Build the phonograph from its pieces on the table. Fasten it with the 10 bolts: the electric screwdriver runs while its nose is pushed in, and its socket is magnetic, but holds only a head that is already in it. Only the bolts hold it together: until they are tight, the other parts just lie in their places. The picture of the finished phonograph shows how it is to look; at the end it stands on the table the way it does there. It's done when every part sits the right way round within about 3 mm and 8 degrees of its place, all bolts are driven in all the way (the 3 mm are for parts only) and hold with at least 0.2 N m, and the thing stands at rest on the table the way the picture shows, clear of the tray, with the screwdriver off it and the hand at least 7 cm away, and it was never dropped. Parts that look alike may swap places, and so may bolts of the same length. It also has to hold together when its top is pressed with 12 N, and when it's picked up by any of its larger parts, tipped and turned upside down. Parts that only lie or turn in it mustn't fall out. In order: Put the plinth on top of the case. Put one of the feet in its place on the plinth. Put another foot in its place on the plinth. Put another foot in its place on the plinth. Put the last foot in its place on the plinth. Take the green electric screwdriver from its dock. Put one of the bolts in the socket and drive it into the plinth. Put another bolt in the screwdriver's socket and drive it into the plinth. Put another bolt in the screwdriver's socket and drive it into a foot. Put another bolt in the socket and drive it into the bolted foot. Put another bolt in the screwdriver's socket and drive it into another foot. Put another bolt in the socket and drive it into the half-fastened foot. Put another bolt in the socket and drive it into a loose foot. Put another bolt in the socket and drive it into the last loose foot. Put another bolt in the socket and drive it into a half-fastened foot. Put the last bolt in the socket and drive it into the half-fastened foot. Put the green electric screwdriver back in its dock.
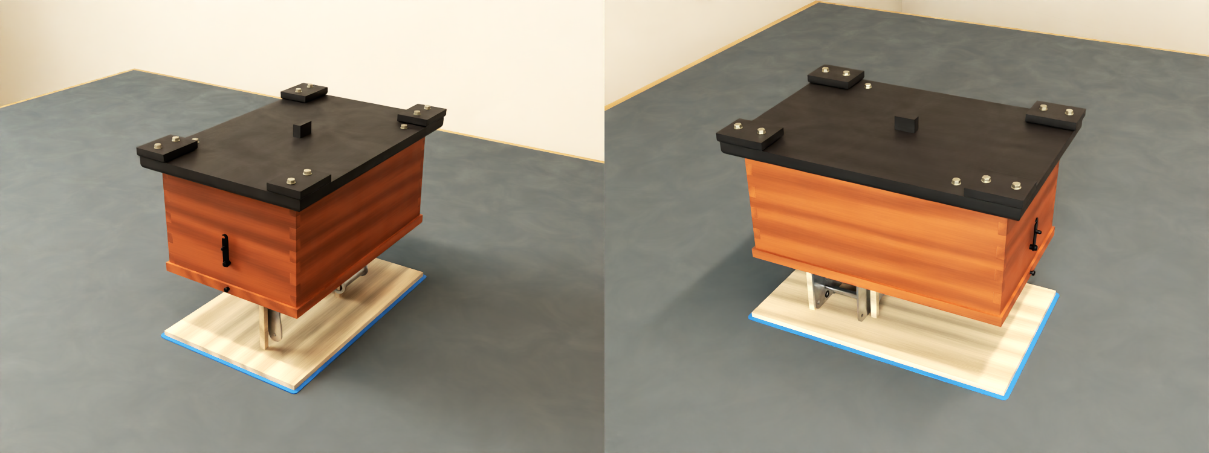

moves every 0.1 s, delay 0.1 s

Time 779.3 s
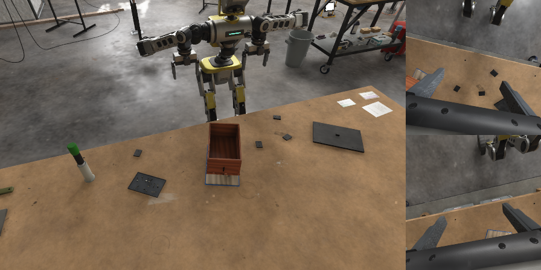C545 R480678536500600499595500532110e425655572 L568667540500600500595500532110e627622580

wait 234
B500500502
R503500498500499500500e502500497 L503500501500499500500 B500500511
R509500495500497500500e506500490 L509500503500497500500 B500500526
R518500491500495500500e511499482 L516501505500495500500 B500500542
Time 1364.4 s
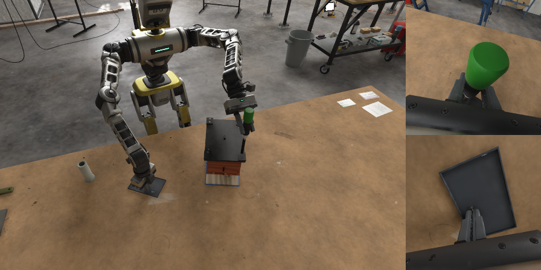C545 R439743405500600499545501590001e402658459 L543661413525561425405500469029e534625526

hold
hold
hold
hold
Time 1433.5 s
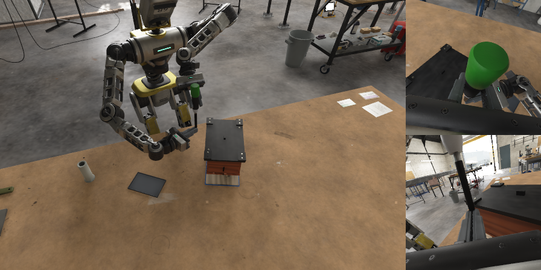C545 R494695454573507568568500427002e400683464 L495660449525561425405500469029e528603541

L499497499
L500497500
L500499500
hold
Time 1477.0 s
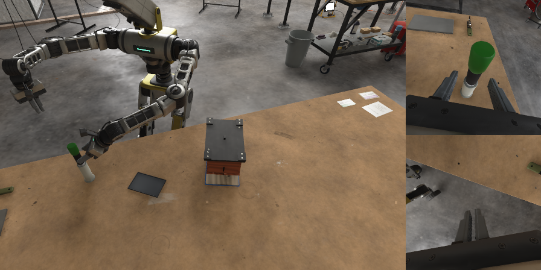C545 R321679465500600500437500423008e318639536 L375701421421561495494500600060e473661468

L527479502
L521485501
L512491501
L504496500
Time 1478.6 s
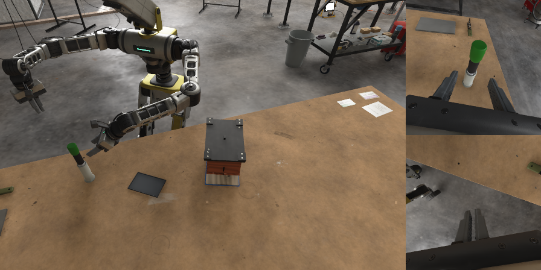C545 R321679465500600500437500423008e318639536 L386692421421561495494500600060e488656466

done
